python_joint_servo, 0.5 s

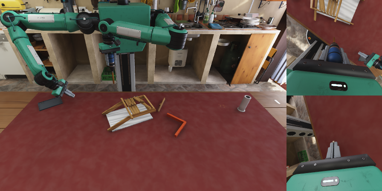R joints 33 96 -80 118 -64 48 -64, 264 -422 74, -17 54 -83, 85 -35 -40, 2. L joints 88 -4 -84 115 -90 96 137, 306 -133 305, 0 -1 -100, 29 -96 1, 36. Torso joints 687. Base. Camera 1194 -165 700, -77 21 -60, 25 97 1
right.servo_j([0.575, 1.679, -1.403, 2.057, -1.122, 0.838, -1.119])
right.gripper.move(0.002)
left.servo_j([1.537, -0.073, -1.474, 2.014, -1.564, 1.675, 2.383])
left.gripper.move(0.036)
torso.move(0.687)
base.move(0.000, 0.000, 0.000)

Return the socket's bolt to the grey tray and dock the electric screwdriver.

right.servo_j([0.576, 1.807, -1.511, 2.051, -1.597, 0.670, -0.505])
right.gripper.move(0.000)
left.servo_j([1.530, -0.072, -1.484, 2.014, -1.574, 1.668, 2.381])
left.gripper.move(0.000)
torso.move(0.693)
